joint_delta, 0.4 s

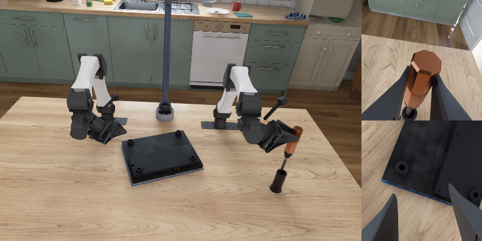R joints 3 19 87 88 58 35, 328 -176 156, -23 53 -82, 62 72 29, 69. L joints -1 27 68 72 157 -103, 477 480 284, 7 92 -38, 100 -7 1, 32. Camera 1206 48 850, -81 3 -58, 0 100 5

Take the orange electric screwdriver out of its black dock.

R544525482509313698503 L503498449548484520490
